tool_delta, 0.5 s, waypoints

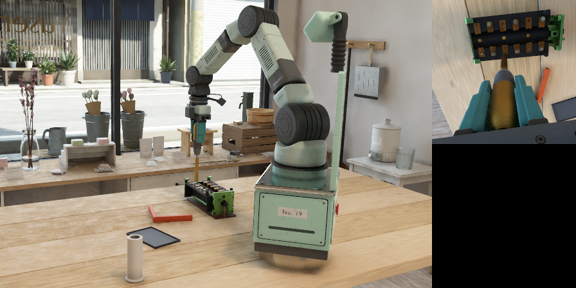R -53 371 1946, 0 100 0, 52 0 -85, 30. Camera 623, 1 20 98, 100 -3 0

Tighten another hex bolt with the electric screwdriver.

R497474500500500500490
